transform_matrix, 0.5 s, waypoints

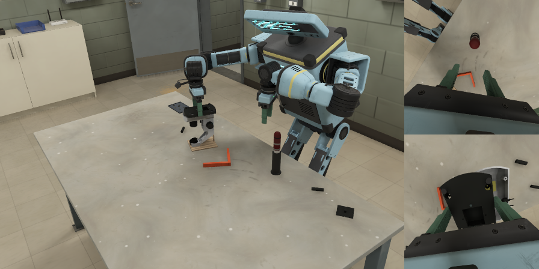R 526 -212 226, 0 1 -100, -33 -94 -1, 95. L 400 144 276, -1 -6 -100, 87 50 -4, 56. Base. Camera 1374 1207 983, -46 -75 -48, -83 55 -6
right matrix: 0.944 -0.331 0.000 0.526 -0.331 -0.943 0.006 -0.212 -0.002 -0.006 -1.000 0.226; gripper: 0.095
left matrix: -0.499 0.867 -0.008 0.400 0.865 0.497 -0.062 0.144 -0.049 -0.038 -0.998 0.276; gripper: 0.056
base: 0.000 0.000 0.000

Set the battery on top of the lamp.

right matrix: 0.943 -0.333 -0.001 0.526 -0.332 -0.943 0.009 -0.211 -0.004 -0.008 -1.000 0.217; gripper: 0.085
left matrix: 0.143 0.990 0.000 0.387 0.990 -0.143 0.005 0.163 0.005 -0.001 -1.000 0.271
